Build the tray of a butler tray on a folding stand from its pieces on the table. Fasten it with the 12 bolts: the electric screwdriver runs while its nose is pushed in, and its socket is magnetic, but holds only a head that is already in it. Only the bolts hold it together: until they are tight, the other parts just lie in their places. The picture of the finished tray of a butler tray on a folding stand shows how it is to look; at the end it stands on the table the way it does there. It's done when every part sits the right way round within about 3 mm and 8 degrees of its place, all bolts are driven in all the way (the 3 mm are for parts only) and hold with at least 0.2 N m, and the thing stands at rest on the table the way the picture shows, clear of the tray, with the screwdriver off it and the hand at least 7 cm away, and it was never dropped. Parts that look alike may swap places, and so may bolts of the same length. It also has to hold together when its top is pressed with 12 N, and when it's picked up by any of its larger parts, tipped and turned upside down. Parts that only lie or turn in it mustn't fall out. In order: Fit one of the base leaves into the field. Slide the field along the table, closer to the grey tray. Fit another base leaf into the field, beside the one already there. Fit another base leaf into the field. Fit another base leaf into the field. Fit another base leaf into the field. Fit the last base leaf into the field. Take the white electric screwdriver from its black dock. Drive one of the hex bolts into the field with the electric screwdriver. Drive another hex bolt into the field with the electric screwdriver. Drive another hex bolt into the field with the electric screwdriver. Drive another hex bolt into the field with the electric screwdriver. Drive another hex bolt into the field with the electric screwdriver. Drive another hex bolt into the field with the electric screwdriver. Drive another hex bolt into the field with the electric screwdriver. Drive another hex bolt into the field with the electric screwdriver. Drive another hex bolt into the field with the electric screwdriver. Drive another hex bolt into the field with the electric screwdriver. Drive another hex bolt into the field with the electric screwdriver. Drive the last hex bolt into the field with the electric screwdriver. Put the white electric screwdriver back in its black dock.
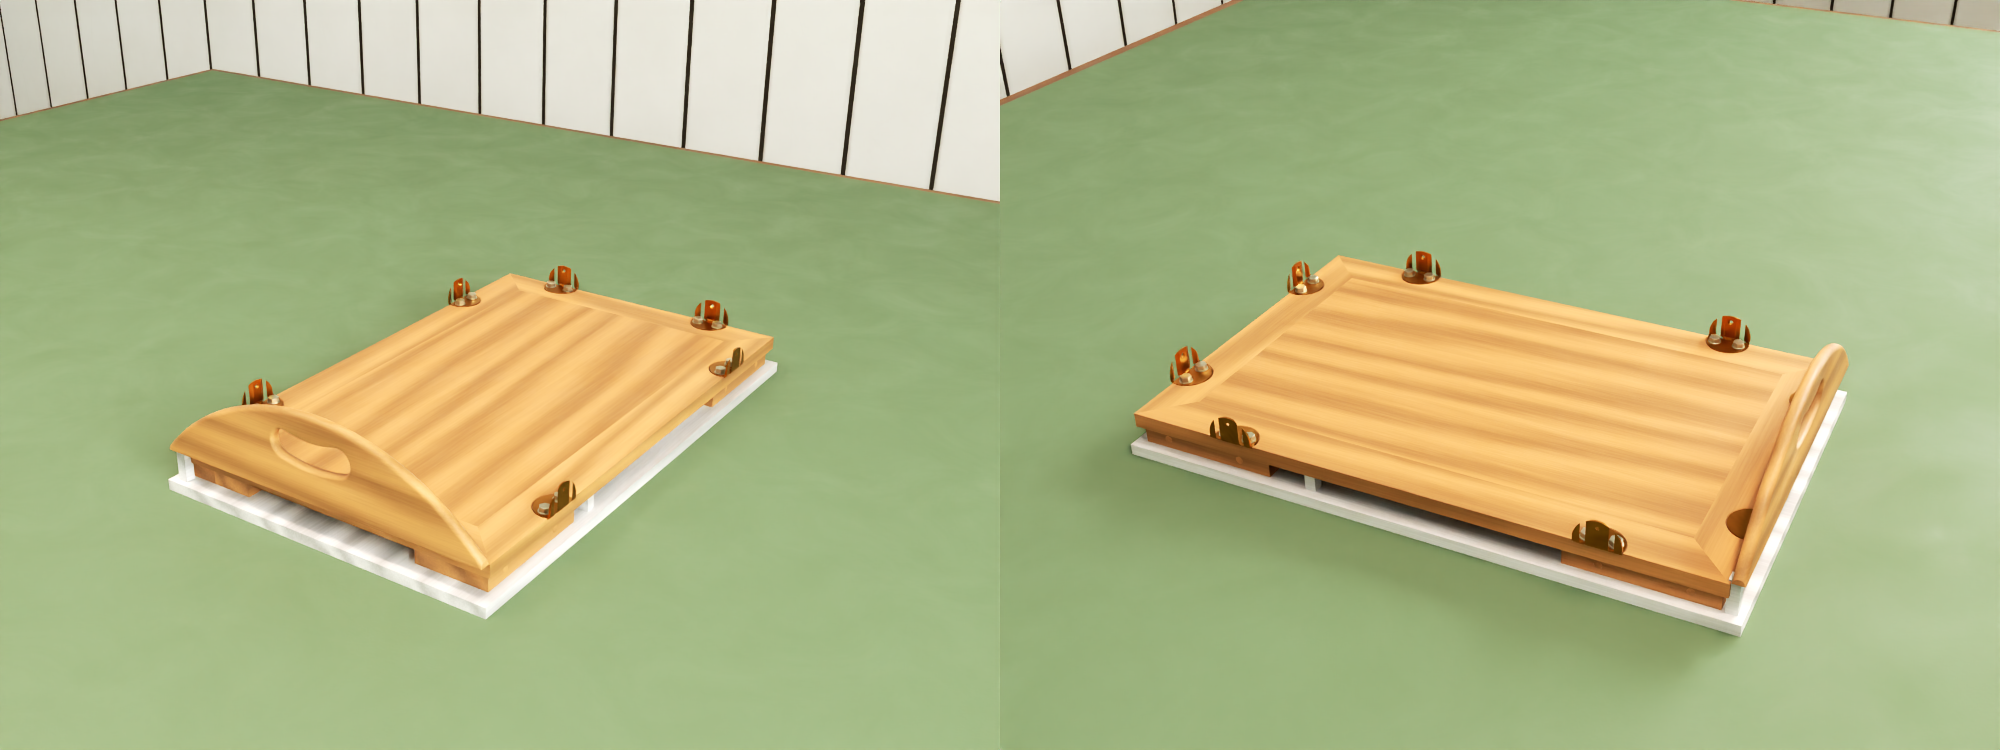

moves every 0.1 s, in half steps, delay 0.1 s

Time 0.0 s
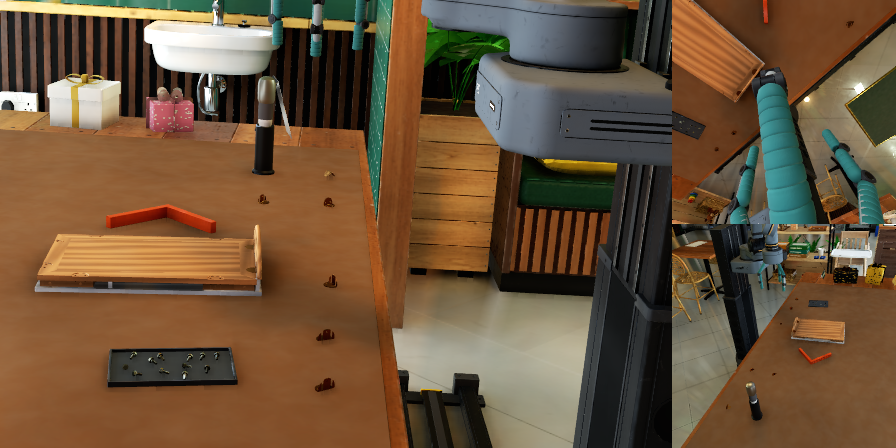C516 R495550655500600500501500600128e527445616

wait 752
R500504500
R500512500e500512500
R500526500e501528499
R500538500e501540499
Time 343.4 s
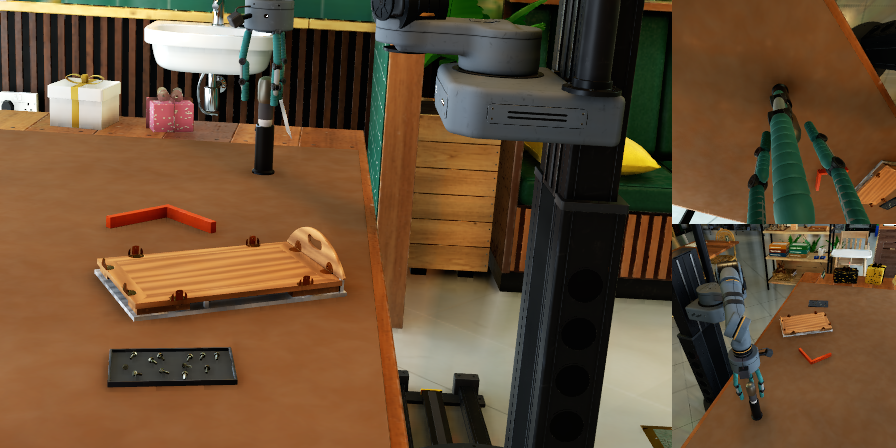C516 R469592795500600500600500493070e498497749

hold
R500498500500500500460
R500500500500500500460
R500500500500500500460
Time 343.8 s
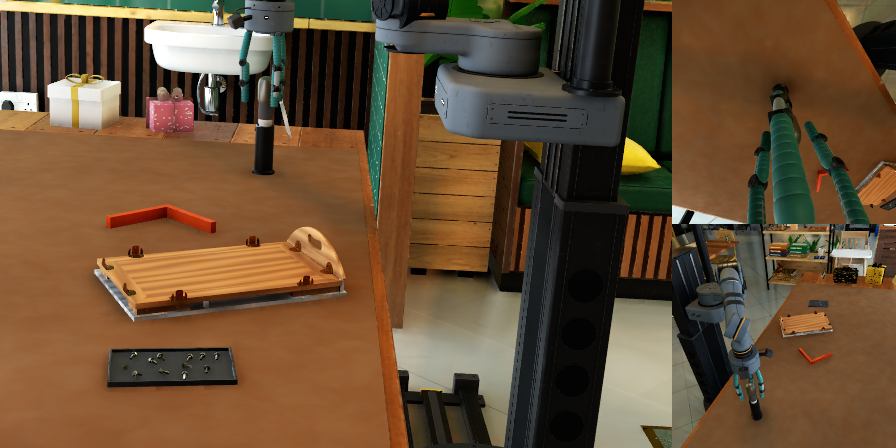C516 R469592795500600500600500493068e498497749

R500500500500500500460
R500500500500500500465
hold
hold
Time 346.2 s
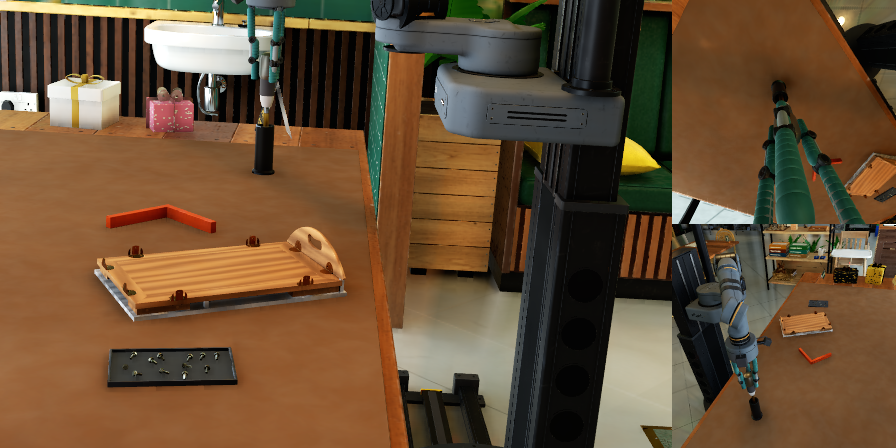C516 R469578794500600500600500493037e500489746

R500424500
R503438500
R503458500
R501476501
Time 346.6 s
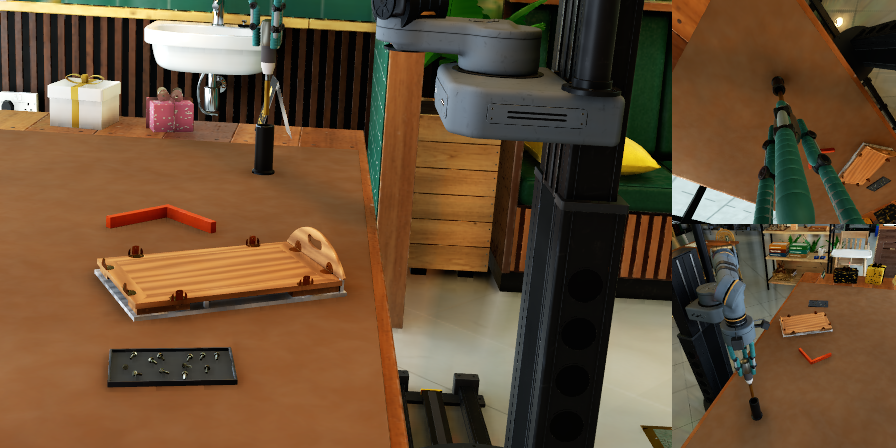C516 R469561794500600500600500493037e502484745

R499490501
hold
hold
hold
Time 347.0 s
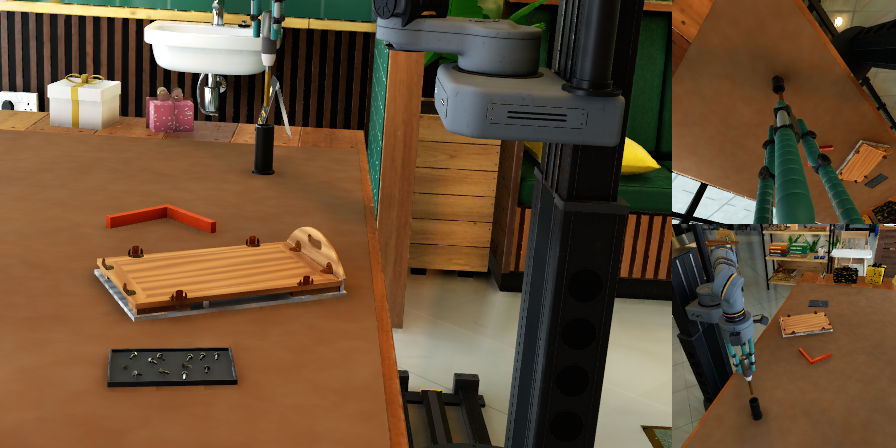C516 R469558794500600500600500493037e503483746

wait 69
B500501500
B500506500
B500514500
B500523500
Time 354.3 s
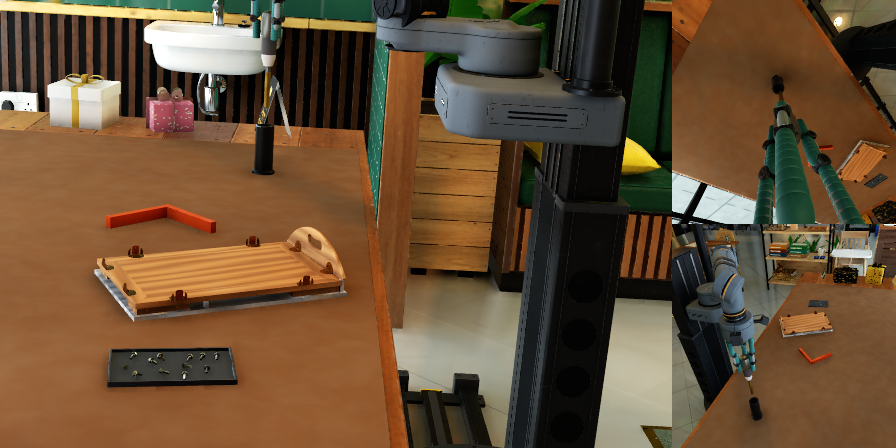C516 R469559793500600500600500493037e503483745

B500530500
B499537500
B499544500
B500550500
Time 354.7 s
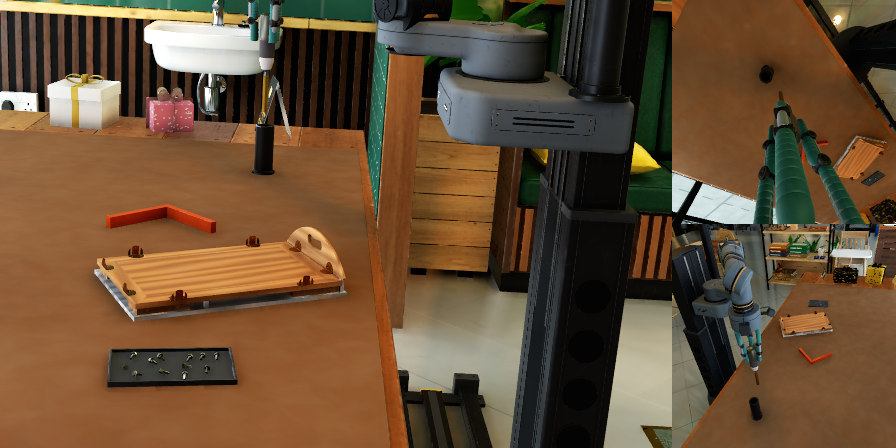C516 R469559779500600500600500493037e503483733

B499555500
B499559500
B500564500
B499567500
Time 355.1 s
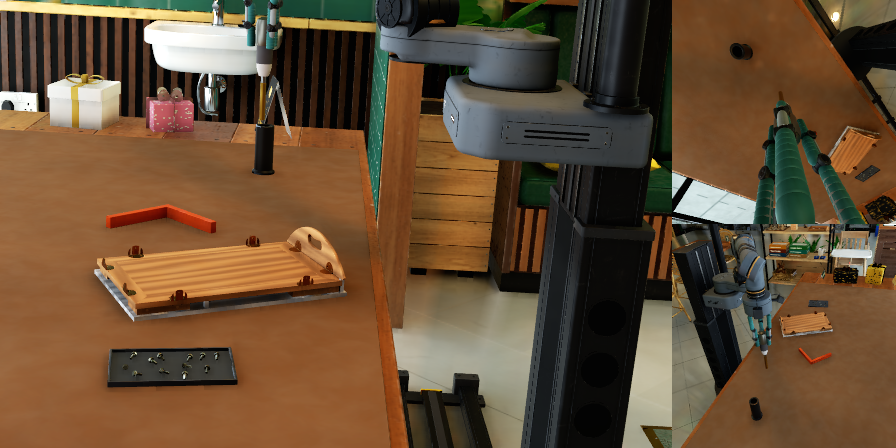C516 R469558754500600500600500493037e502483709

B498569500
B499570501
B500572501
B499571500
